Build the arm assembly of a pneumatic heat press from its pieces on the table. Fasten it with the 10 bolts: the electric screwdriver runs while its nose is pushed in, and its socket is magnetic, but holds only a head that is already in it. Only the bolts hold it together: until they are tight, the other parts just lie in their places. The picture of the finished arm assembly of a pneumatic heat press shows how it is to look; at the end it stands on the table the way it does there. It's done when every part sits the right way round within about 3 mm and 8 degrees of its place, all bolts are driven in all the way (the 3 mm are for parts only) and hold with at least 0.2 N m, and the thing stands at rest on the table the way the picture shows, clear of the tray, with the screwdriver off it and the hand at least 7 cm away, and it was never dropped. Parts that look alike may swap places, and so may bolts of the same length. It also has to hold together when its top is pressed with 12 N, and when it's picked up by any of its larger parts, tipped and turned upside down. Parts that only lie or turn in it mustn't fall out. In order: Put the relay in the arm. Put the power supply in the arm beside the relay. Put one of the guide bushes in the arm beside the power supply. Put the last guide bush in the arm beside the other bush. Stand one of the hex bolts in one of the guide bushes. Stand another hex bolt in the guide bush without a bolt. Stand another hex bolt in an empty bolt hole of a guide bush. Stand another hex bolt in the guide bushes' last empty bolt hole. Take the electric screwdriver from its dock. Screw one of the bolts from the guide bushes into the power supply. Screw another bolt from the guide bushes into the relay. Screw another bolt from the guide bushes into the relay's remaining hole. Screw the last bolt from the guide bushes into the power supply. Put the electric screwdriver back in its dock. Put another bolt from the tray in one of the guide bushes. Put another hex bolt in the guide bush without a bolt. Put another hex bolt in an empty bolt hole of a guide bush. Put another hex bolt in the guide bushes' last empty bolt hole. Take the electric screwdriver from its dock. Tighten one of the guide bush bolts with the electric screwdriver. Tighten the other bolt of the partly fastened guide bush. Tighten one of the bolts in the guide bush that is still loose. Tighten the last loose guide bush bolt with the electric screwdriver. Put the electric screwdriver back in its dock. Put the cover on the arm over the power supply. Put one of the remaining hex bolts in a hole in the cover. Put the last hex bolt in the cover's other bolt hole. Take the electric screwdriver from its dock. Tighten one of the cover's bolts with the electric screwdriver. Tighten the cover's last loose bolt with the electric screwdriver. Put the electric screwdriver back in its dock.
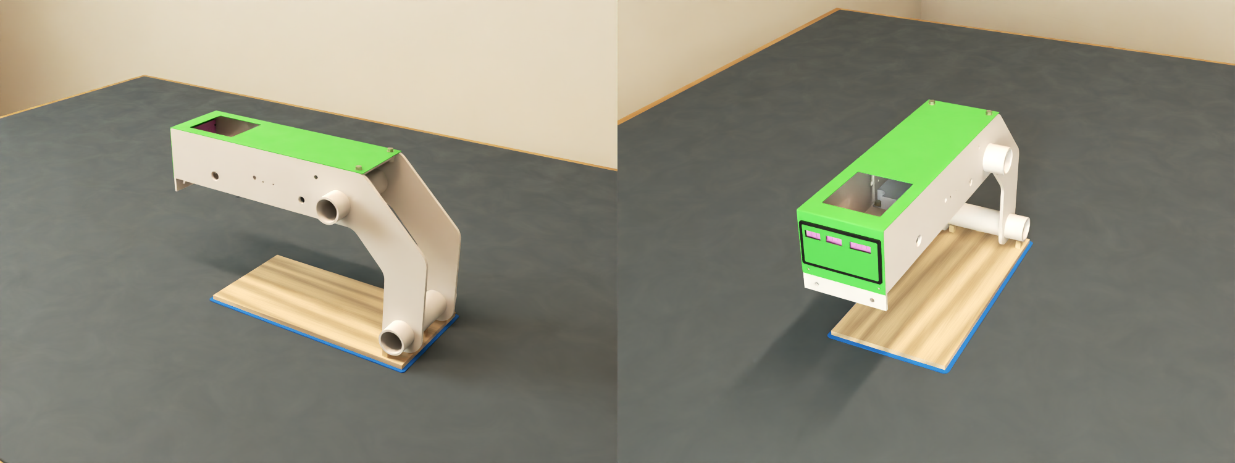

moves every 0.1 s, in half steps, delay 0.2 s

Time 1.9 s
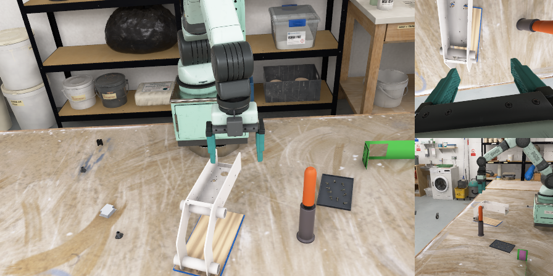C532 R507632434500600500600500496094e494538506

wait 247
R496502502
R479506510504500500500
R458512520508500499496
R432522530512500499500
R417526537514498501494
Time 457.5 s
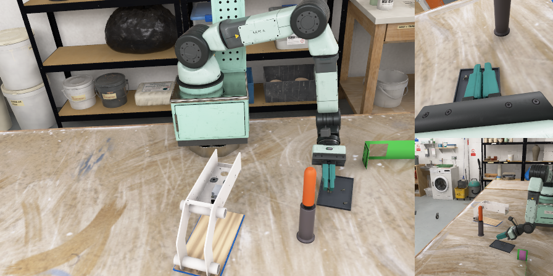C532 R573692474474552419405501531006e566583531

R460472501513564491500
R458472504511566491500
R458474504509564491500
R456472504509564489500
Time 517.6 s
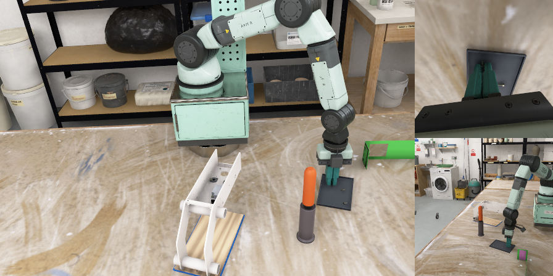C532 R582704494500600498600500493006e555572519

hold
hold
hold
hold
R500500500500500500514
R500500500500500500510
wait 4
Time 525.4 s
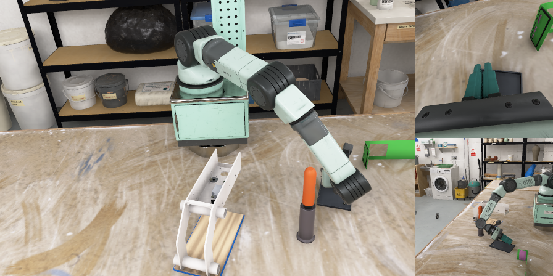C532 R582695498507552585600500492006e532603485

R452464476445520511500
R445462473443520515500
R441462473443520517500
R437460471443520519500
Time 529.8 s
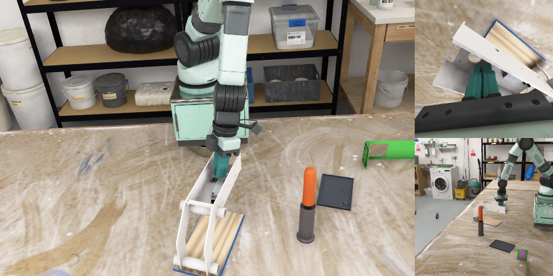C532 R496671469483598492542500409006e514541511

R500502500
R500504500
R500506500
hold
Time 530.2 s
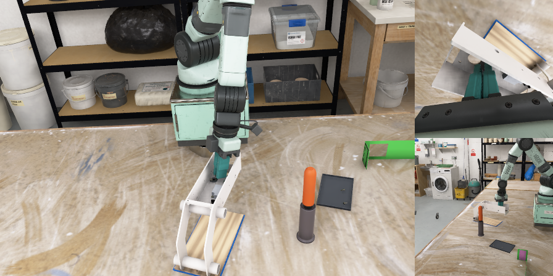C532 R496672469483598492542500409006e515541510

R500504500
hold
R500504500
hold
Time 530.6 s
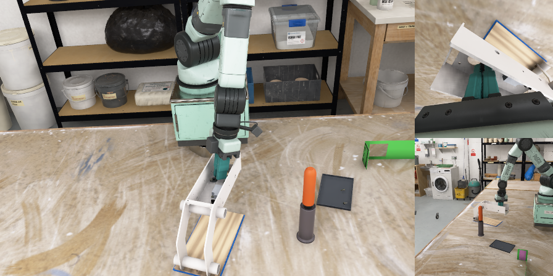C532 R496672469483598492542500409006e515542509

R500504500
hold
R500500500
hold
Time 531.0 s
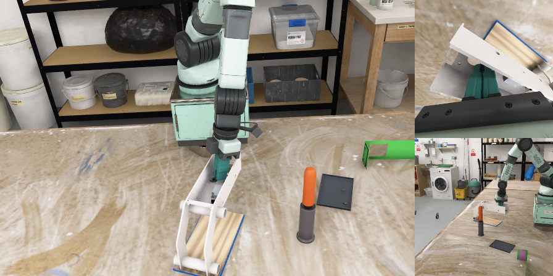C532 R496673469483598492542500409006e515542509

hold
hold
hold
hold
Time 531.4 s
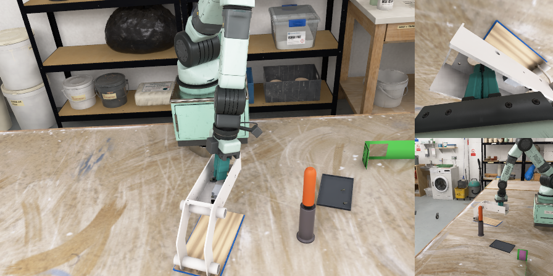C532 R496673469483598492542500409006e515542509

R500500500500500500515
R500500500500500500506
hold
hold
R502500498
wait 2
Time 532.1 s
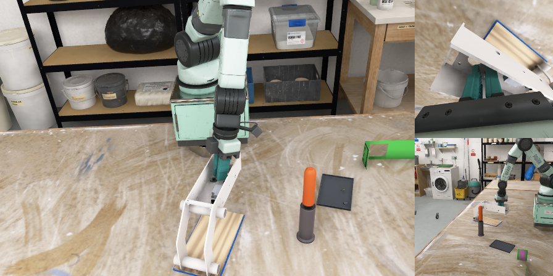C532 R496673469483598492542500409012e515542509

R500494500
R500484500500500500510
R500476500
R500470500
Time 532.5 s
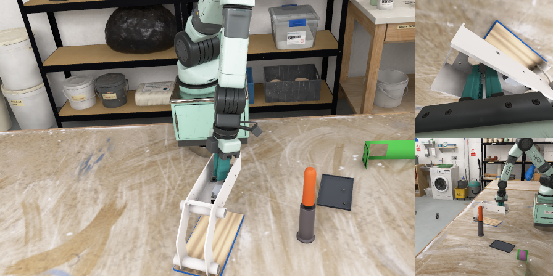C532 R496671469483598492542500409012e515541510

R498476500
R500488500
hold
hold
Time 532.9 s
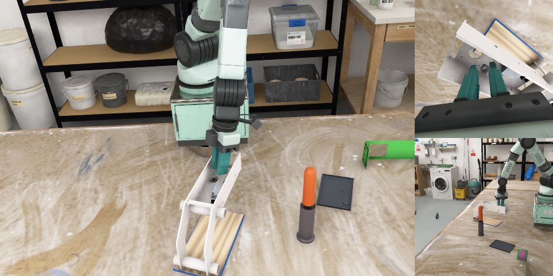C532 R496667469483598492542500409022e514538514

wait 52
R500496500
R500480500
R502458498500500500505
R523446486502498498500
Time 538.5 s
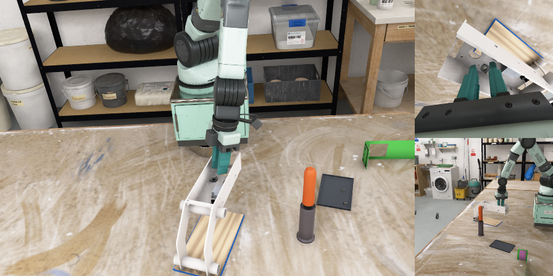C532 R496666469483598492542500409022e514537515

R550446474502498496512
R571456464504498496500
R585468456503498494507
R590474452505496492500
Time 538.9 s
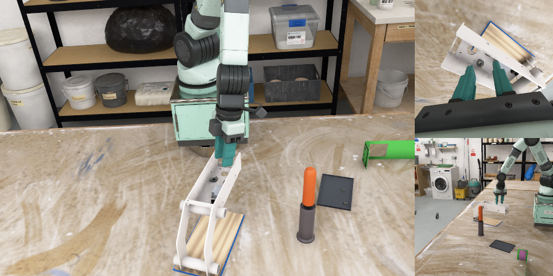C532 R503655466485599493543500410034e514534521

R588474452505496492508
R586472454503496492500
R588472454503498492507
R586474454503498492500
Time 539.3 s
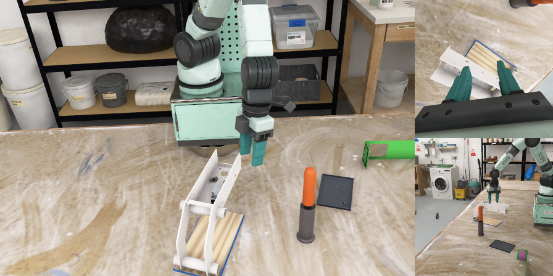C532 R522649455491599496545501411049e519537518

R588474454503496492506
R584476454503496492500
R579480457503498492500
R554498469
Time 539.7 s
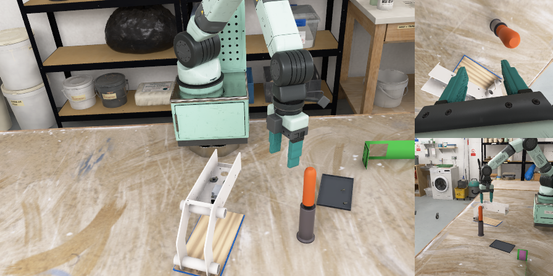C532 R541643446496600498547500412062e524544513

R529516483502498496500
R511522493500498498500
R504518498500500500505
R502510502
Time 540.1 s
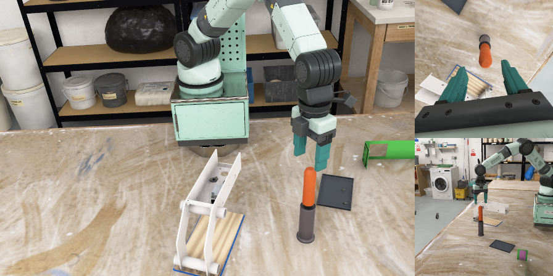C532 R551643440500600501548501412062e527549509

R500506502
R500504500500500500497
hold
hold
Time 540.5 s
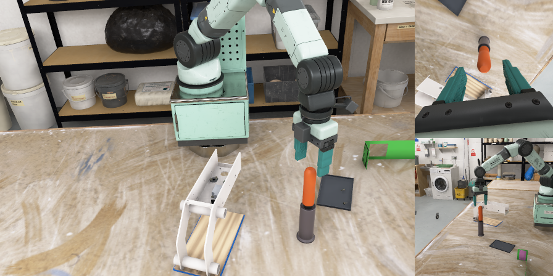C532 R551646440500600500548501412067e527550508

hold
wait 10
R500502500500500500492
R500518500
R498538500500500500484
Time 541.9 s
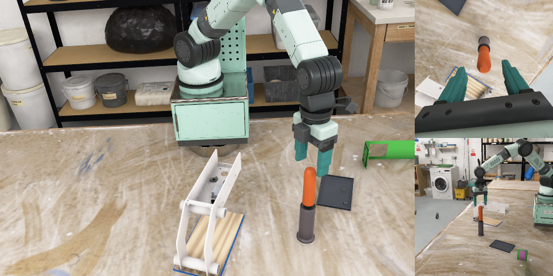C532 R551646440500600500548501412064e527550508

R500552500
R500558500500500500496
R500554502
R500542500
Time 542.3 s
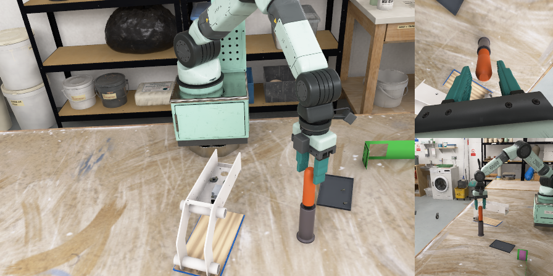C532 R551656440500600501548501412044e529554505

R500528500
R500516500
R500510500
R500508500500500498503
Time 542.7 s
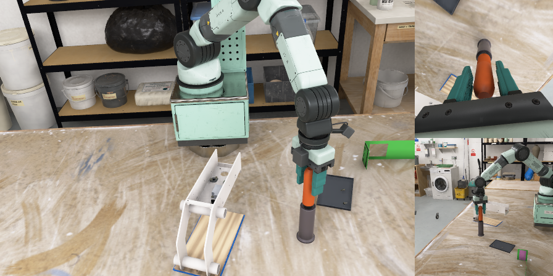C532 R551663440500600501548501412044e530557503

hold
hold
R500500500500500500495
hold
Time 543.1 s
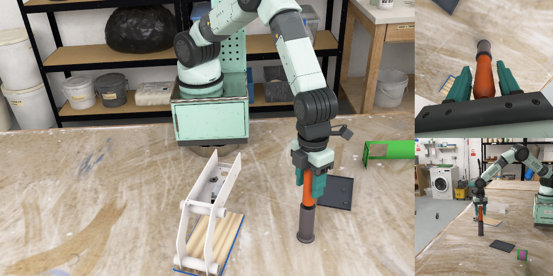C532 R551664440500600500548500412047e530557503

hold
hold
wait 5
R500500500500500500460
R500500500500500500460
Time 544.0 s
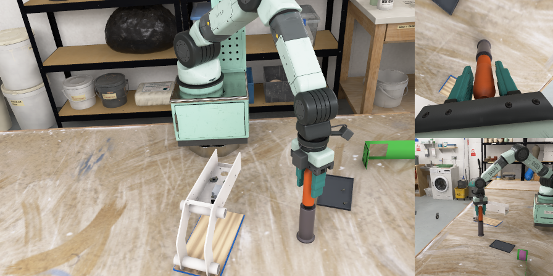C532 R551664440500600500548500412042e530558503

R500500500500500500463
hold
R500496500
R500486500
R500476500
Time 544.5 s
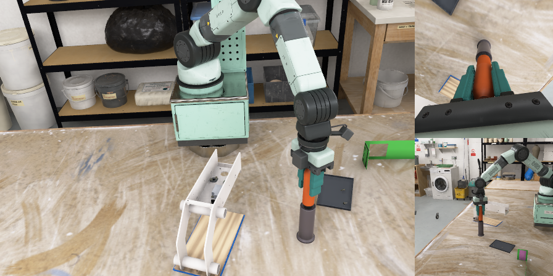C532 R551664440500600500548500412029e530557503

R500472500
R500478500
R500488500
hold
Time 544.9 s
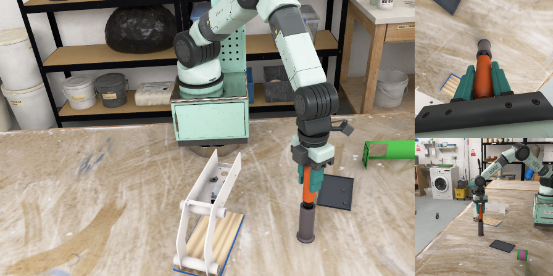C532 R551659440500600500548500412029e529555504

hold
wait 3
R500492500
R500472500
R502446498
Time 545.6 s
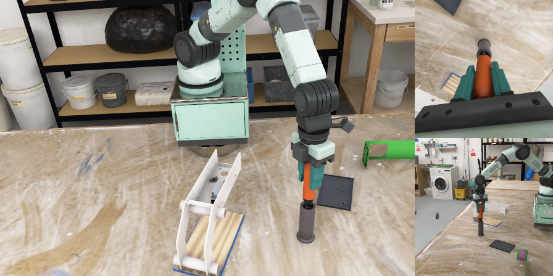C532 R551658440500600501548500412029e529555505

R502422498
R500406500
R494402503
R479412510
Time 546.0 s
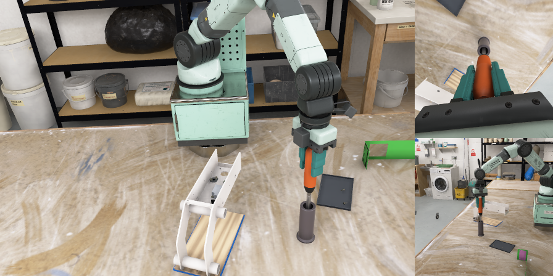C532 R551643440500600500548500412029e526549509

R448432523
R425450535
R415460538500502500500
R415462538
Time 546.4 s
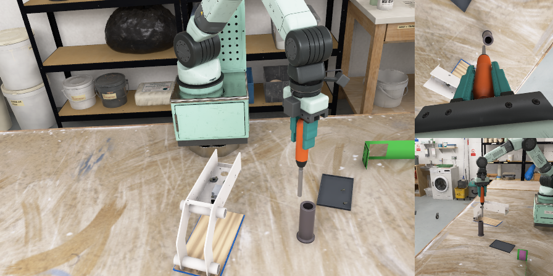C532 R541628444501600500548500412029e518538517

R413460538
R415460538
R417462535
R413462538
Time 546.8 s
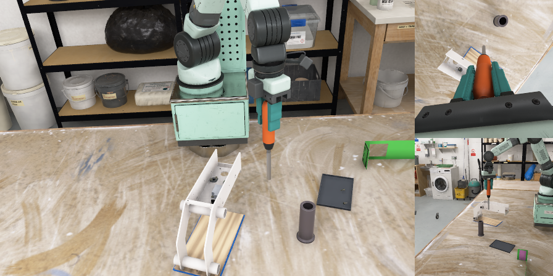C532 R523620453501600500547500412029e507529526

R413464540
R413476538500502502500
R423504533
R442532525
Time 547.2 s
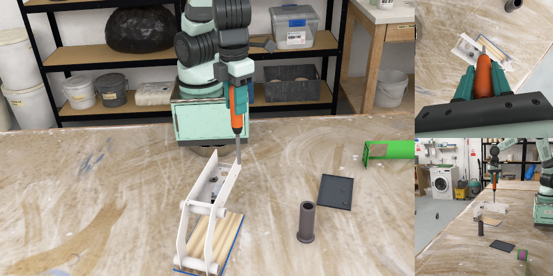C532 R504613461500600500547500412029e497523536

R475552512
R500556500
R510550497
R508540499
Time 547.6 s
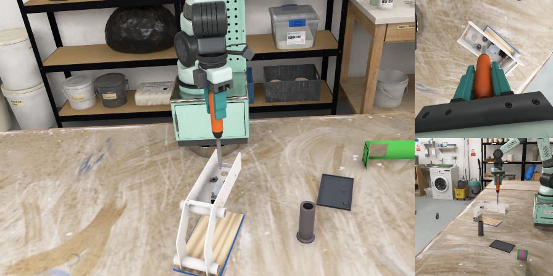C532 R497623464500600500547500412029e496523534

R506526497
R504514498
R502506500
R500504500
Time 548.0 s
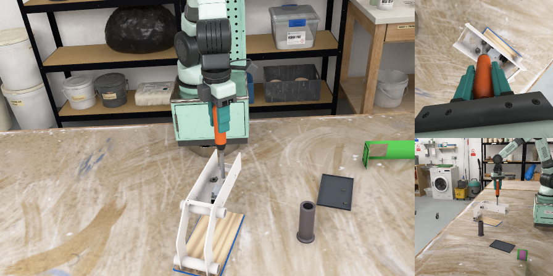C532 R499629463500600500547500412029e498525531

hold
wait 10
R500500500
R502502498
R502504498
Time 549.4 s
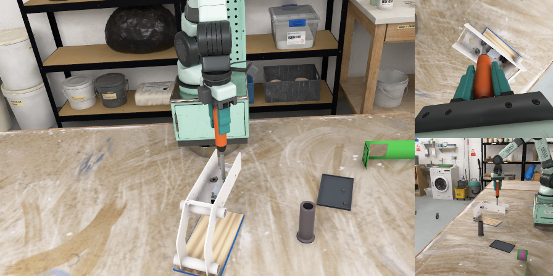C532 R499630463500600500547500412029e498525531

R500504498
R500504500
R500504502
R500504500
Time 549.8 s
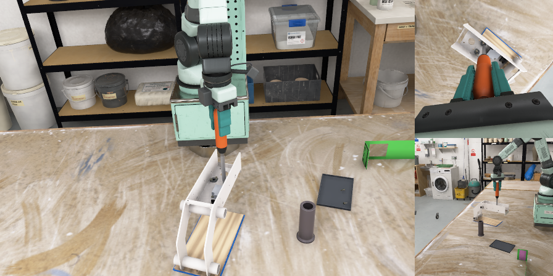C532 R499631463500600500547500412029e499525530

R500498500
hold
hold
hold
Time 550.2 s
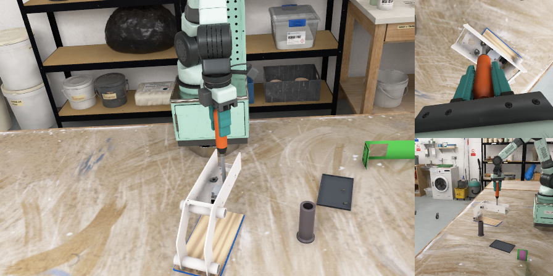C532 R499631463500600500547500412029e499525530

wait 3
R502500500
R502500502
R500502502
R498502504
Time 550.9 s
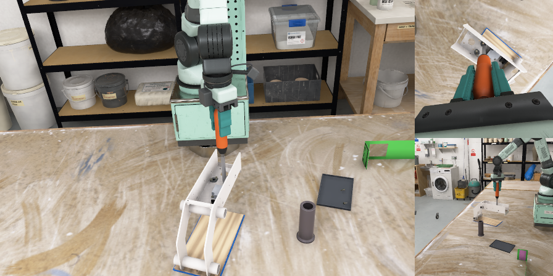C532 R499631463500600500547500412029e499525530

R496500502
R496500502
R496502498
hold
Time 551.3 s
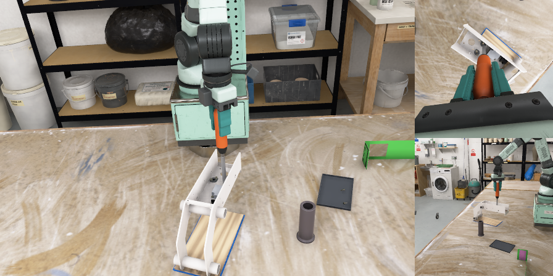C532 R499631463500600499547499412029e498525530

R498502496
R500500496
R502500498
R504500500
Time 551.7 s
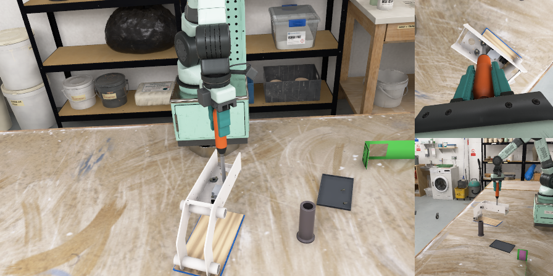C532 R499631463500600500547500412029e498526529

R504502502
R502500504
hold
R496500500502494500500
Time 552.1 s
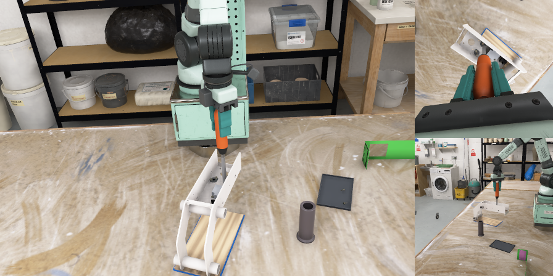C532 R499632463500600500547500412029e499525530

R496500500502462500500
R498500500502428500500
R500500500500410502500
R500500500500408500500
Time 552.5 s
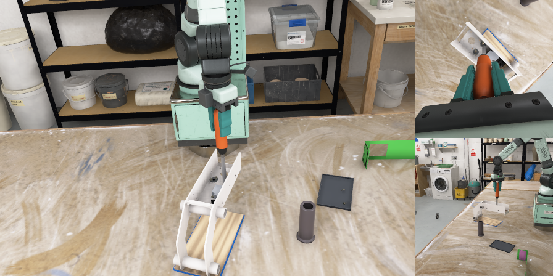C532 R499632463500600500569500428029e497525529

R500500500500406500500
R500500500500404500500
R500502500500414500500
R502502498500448500500
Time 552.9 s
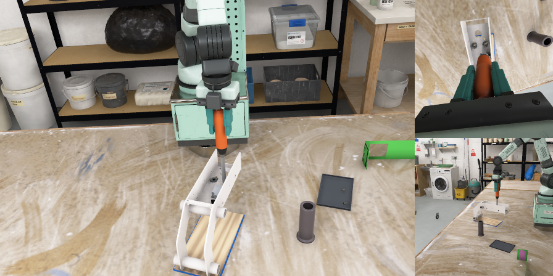C532 R499632463500600500599500488029e494525529

hold
R502502500500498500500
hold
hold
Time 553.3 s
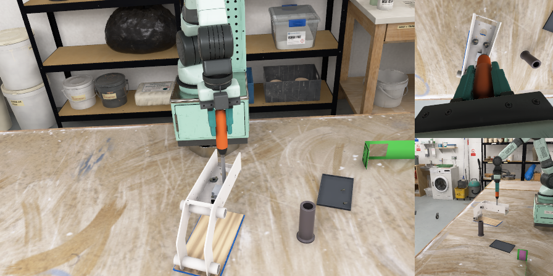C532 R499632463500600500599500512029e493525528

hold
hold
R502504500
R502508500
R500508500
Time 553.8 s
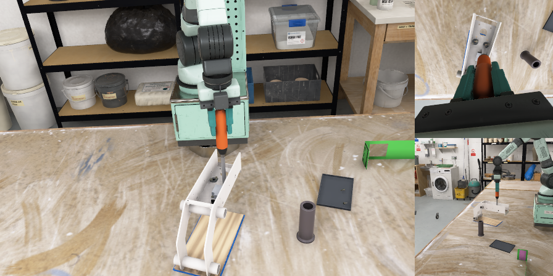C532 R499632463500600500599500512029e493525529

R500508500
R500508500
R502508500
R502508500
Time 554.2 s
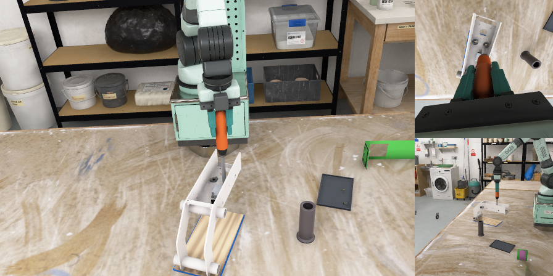C532 R499633463500600500599500512029e494525528

hold
hold
hold
hold
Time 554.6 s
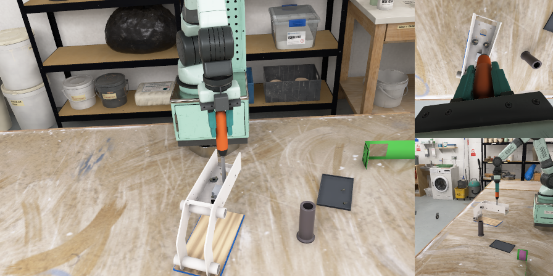C532 R499633463499600501599501512029e494525528

R500508500
hold
R500506500
hold
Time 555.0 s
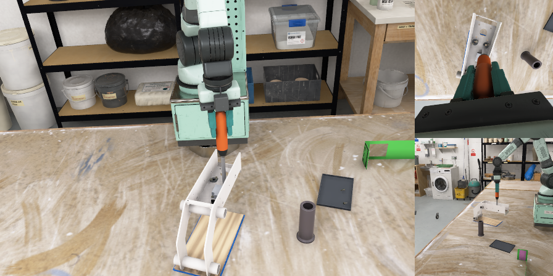C532 R499633463500600501599500512029e494525528

hold
hold
R500508500
hold
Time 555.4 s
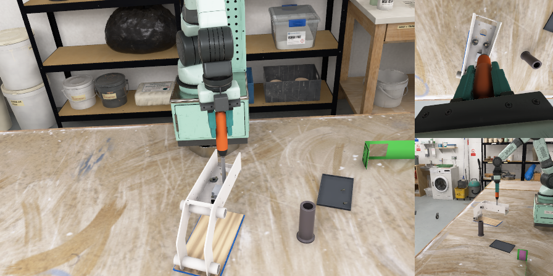C532 R499633463500600501599500512029e494525528

hold
hold
hold
hold
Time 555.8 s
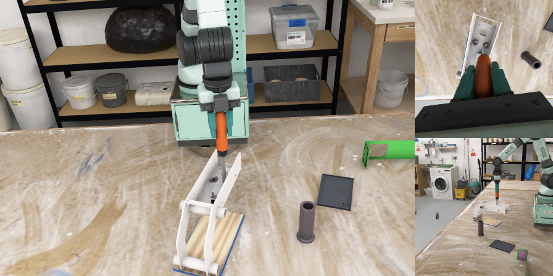C532 R499633463500600501599500512029e494526528

hold
hold
R502506500
hold
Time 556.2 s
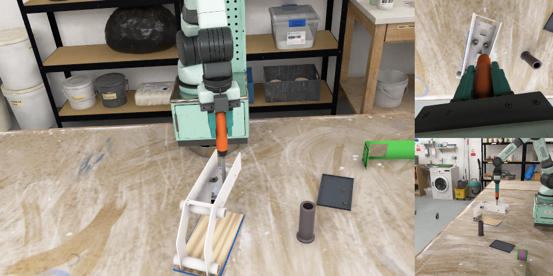C532 R499633463500600501599500512029e494526528

R500508500
hold
R500506500
hold
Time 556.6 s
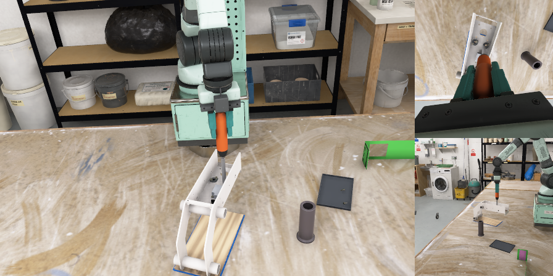C532 R499634463500600501599500512029e494526527

hold
hold
hold
Re471500494
